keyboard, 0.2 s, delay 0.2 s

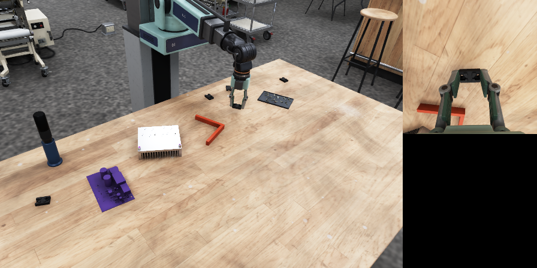R 185 682 1110, 0 100 -1, 95 0 -30, 37. Base. Camera 723, 3 61 79, 100 -4 0

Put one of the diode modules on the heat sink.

> a35 r5 s23 q3 x11
